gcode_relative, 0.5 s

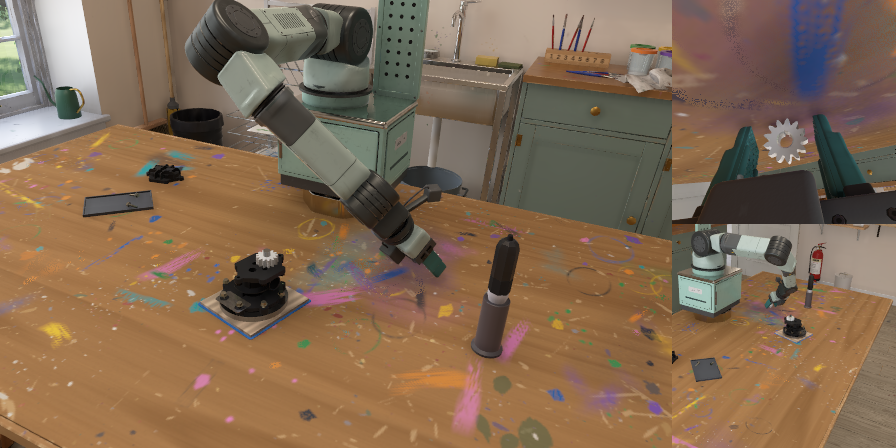R 209 270 22, -58 34 -74, -50 -86 0, 50. Camera 1057 463 545, -80 -37 -47, -43 90 3

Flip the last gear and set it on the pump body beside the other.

G91 G1 X-4.4 Y2.4 Z4.9 A-9.0 B-14.6 C1.2 S49.6
